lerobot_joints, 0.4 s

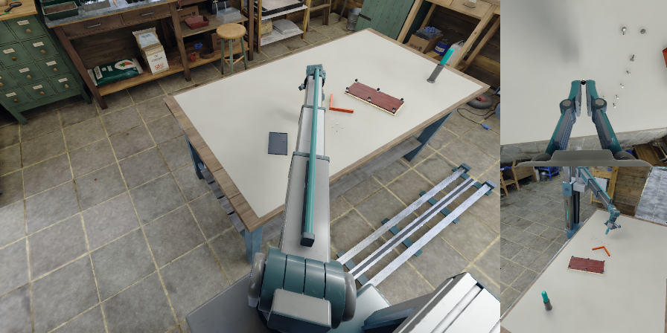R joints 45 83 237 237 -12 -83 -49, 668 -688 67, -17 -14 -98, 11 -99 13, 6. Torso joints 680. Base. Camera 18 130 902, 51 -33 -79, -54 -84 0
{"j1.pos": 45.0, "j2.pos": 82.6, "j3.pos": 236.9, "j4.pos": 236.8, "j5.pos": -12.4, "j6.pos": -83.1, "j7.pos": -49.3, "grip.pos": 6, "t1.pos": 680.0, "forward.pos": 0.0, "left.pos": 0.0, "turn_left.pos": 0.0}

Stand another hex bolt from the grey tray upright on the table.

{"j1.pos": 49.8, "j2.pos": 81.0, "j3.pos": 253.2, "j4.pos": 253.2, "j5.pos": 0.0, "j6.pos": -74.9, "j7.pos": -49.2, "grip.pos": 0, "t1.pos": 680.0, "forward.pos": 0.0, "left.pos": -0.2, "turn_left.pos": 0.0}
